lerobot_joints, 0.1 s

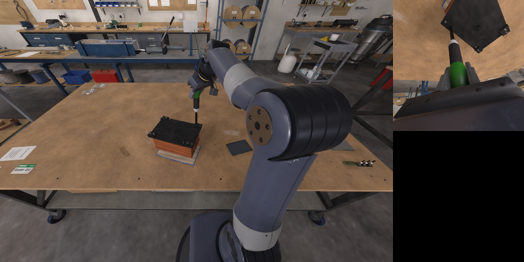R joints -11 22 64 15 69 -31, 578 160 378, 38 32 -87, -64 77 1, 35. Torso joints 430. Base. Head 0 45. Camera 21 154 698, 70 0 -71, 0 -100 0
{"j1.pos": -11.4, "j2.pos": 21.6, "j3.pos": 63.8, "j4.pos": 15.0, "j5.pos": 68.7, "j6.pos": -30.7, "grip.pos": 32, "t1.pos": 430.1, "forward.pos": 0.0, "left.pos": 0.0, "turn_left.pos": 0.0, "pan.pos": 0.0, "tilt.pos": 45.4}

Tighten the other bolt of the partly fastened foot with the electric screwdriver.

{"j1.pos": -11.3, "j2.pos": 21.6, "j3.pos": 64.6, "j4.pos": 15.1, "j5.pos": 68.1, "j6.pos": -30.9, "grip.pos": 0, "t1.pos": 429.8, "forward.pos": -0.1, "left.pos": 0.1, "turn_left.pos": 0.0, "pan.pos": 0.0, "tilt.pos": 45.4}
